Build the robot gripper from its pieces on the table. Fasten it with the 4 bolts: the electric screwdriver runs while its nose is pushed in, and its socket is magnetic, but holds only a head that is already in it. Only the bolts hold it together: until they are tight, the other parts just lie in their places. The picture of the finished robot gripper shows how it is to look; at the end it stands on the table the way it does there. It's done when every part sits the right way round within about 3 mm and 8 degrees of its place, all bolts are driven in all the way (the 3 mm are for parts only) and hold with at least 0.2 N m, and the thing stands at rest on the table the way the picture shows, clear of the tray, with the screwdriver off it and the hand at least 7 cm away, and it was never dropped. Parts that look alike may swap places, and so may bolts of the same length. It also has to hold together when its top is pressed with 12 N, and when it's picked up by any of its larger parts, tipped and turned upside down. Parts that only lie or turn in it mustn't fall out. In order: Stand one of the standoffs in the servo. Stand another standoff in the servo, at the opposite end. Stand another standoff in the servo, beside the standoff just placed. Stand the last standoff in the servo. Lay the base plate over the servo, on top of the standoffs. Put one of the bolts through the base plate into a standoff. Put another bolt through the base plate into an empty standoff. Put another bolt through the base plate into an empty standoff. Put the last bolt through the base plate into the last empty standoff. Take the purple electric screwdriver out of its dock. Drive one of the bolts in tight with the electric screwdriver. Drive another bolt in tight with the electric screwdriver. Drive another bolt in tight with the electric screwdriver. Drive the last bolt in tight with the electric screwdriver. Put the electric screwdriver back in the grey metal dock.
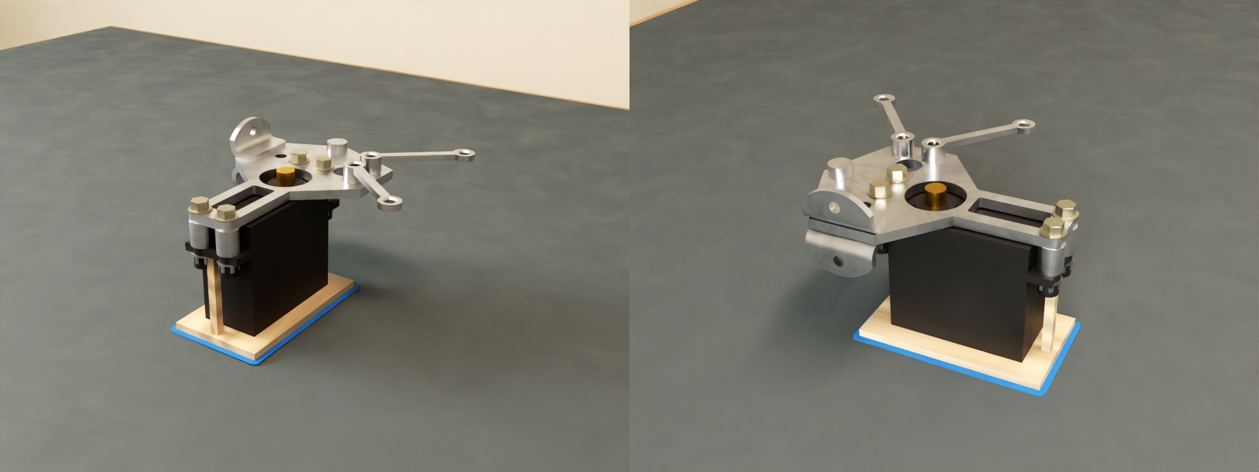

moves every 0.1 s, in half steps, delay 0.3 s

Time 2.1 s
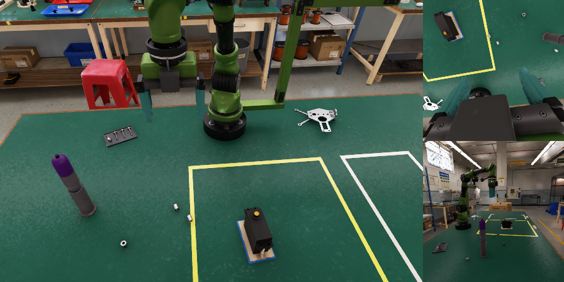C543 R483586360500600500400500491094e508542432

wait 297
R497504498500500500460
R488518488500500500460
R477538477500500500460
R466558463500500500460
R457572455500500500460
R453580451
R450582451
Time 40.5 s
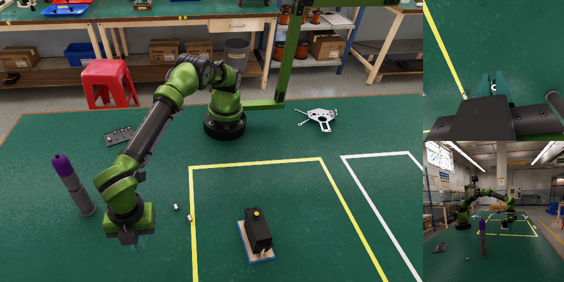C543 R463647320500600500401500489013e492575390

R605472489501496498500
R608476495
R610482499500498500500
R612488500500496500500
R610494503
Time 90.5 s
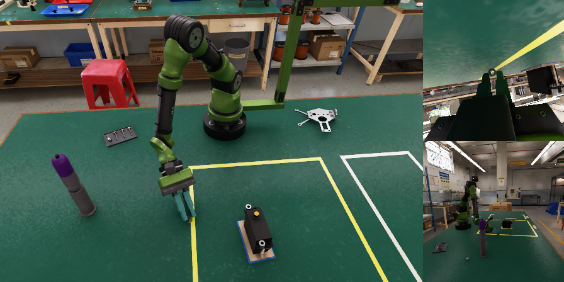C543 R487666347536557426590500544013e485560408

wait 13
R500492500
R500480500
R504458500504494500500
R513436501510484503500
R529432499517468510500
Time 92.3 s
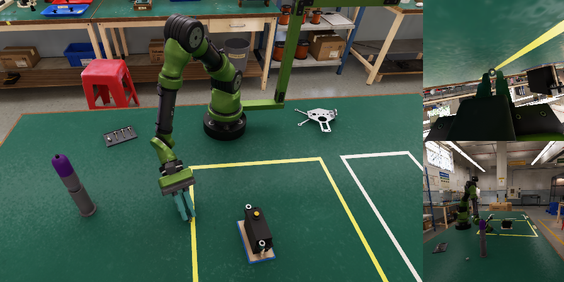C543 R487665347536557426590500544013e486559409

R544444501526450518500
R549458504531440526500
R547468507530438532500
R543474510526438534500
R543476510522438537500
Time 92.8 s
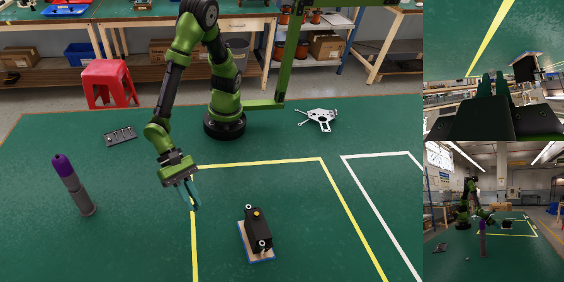C543 R492651348546568443578500563013e496550417

R541480509517436538500
R538484507514436539500
R536486506508438540500
R537488504505438543500
R536488503498436543500
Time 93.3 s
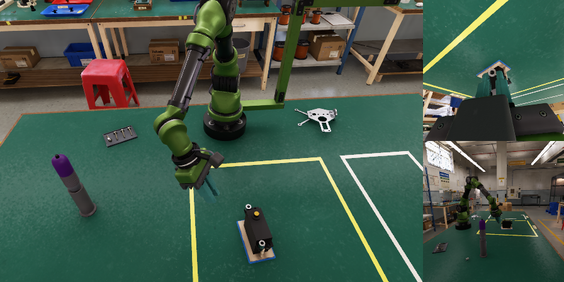C543 R504644350539591486531501595013e507548417

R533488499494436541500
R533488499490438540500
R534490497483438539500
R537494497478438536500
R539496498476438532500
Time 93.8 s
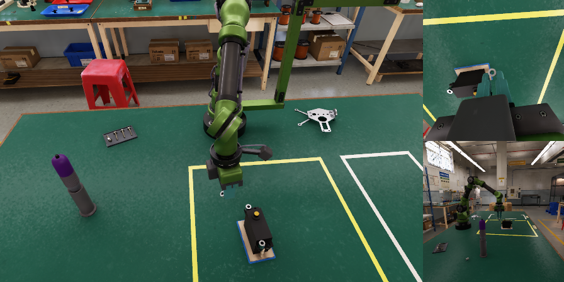C543 R514640350500600500467500594013e519546420

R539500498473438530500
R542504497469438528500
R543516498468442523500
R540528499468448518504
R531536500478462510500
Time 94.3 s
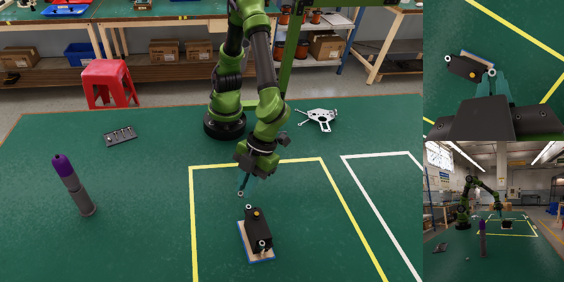C543 R524639350477593470421500561014e523542431

R518538501489480503500
R506528501497494501500
R502512501
hold
R498500499
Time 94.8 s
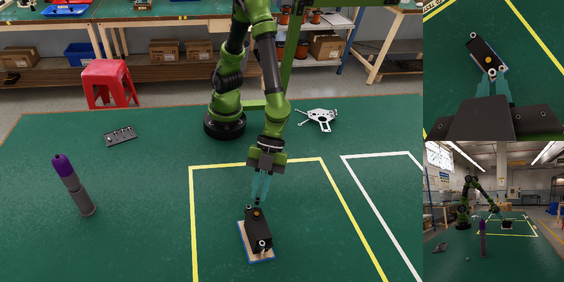C543 R532646350482582446405500531013e527542432

hold
hold
R500500500
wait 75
R500508500
R499522502
R498526503
R498522503
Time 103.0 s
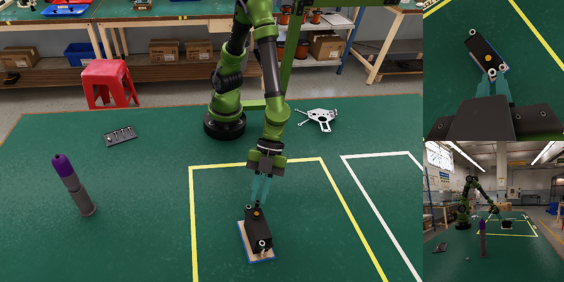C543 R532648350482582445405500530013e528543431

R501514503
R502506501
hold
hold
hold
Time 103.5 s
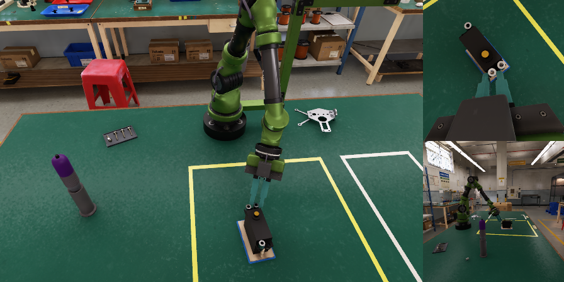C543 R532653350482582445405500530013e531544428

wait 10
R499502497
hold
hold
R500500500
hold
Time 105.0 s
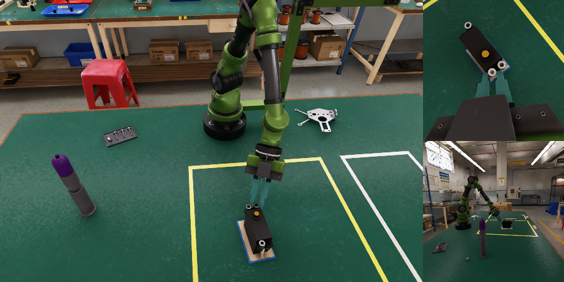C543 R532653350482582445405500530013e531544428

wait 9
R500500500500500500514
R500500500500500500507
hold
hold
hold
hold
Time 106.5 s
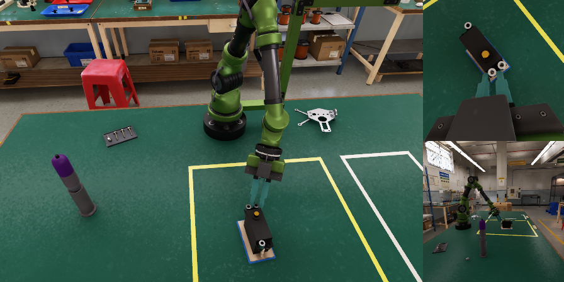C543 R532653350482582445405500530013e531544428

R500498500
R499488502
R499476502
R502464501
R502460501
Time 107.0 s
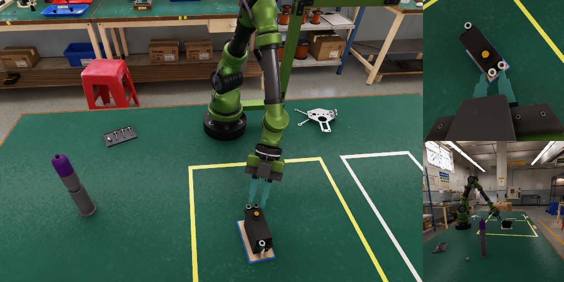C543 R532653350482582445405500530020e531544428

R498462499
R498472499
hold
hold
hold
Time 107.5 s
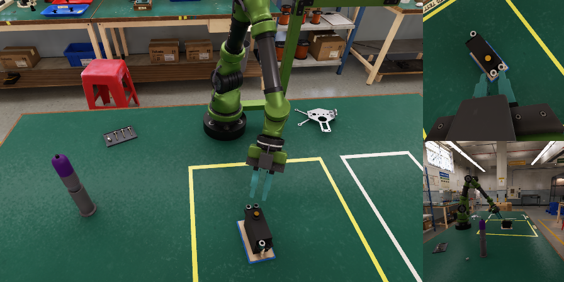C543 R532643350482582445405500530020e525541434

R500500500
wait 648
R500490500
R500470500
R499446497
R499422497
R501410498
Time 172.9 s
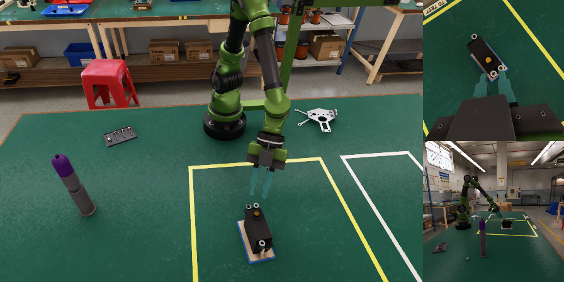C543 R532642350482582446405500530020e524541435

R501404498
R499402497
R498402499
R500402500
R501404498
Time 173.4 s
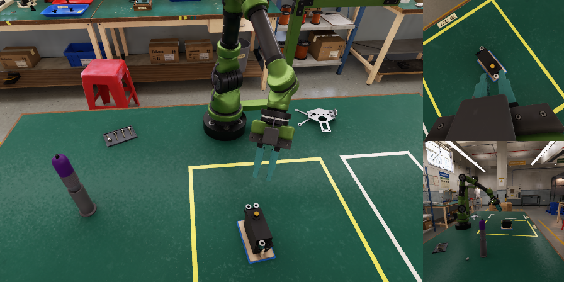C543 R532621350482582445405500531020e518539446

R501418498
R500440500
R500464500
R500484500
hold
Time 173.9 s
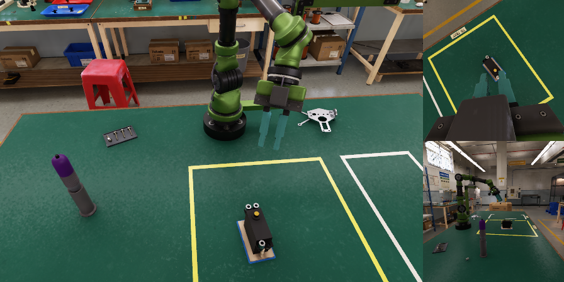C543 R532595350482582446405500530020e514539453

hold
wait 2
R498500499
R496500500
R489500498503498502500
R481500496504496505500
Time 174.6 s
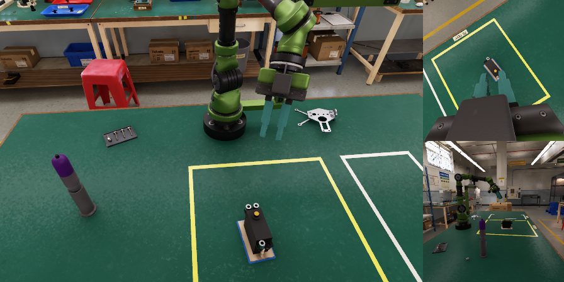C543 R532592350482582445405500531020e514539453

R474500493507496509500
R464500494507496511500
R455500494511494513500
R448500494512492514500
R442500495515490514500
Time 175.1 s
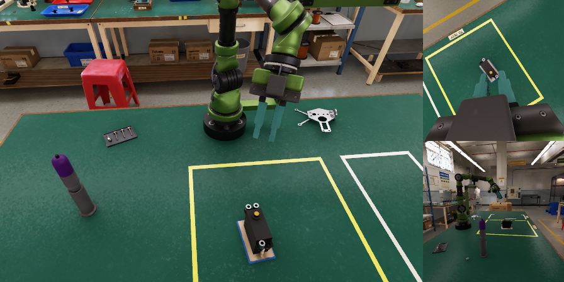C543 R527592349480583448404494528020e514539452

R434500497518490516500
R427500498520488517500
R422500502523486516500
R417500506524486514500
R413500508526484511500
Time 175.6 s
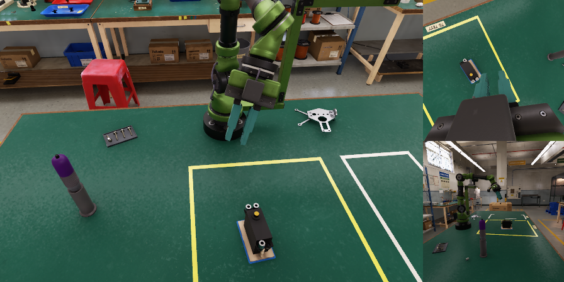C543 R512592348472586458404478518020e515539449

R410502514527482509500
R407502519528480508500e489504475
R407502523529478506500
R398502530530476504500
R404502535528474500500
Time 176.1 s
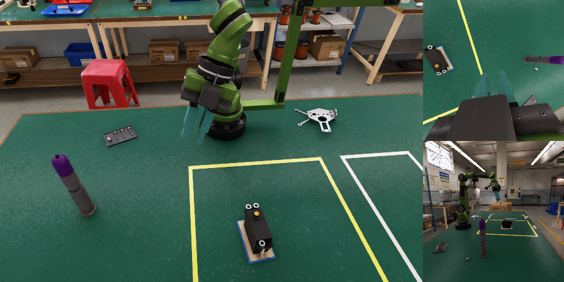C543 R487592350468591475406465495020e515539442

R409500539527474498500e476506478
R411500542525474494500
R414502546521474492500
R420502548520472491500
R421502550518474490500e464508486
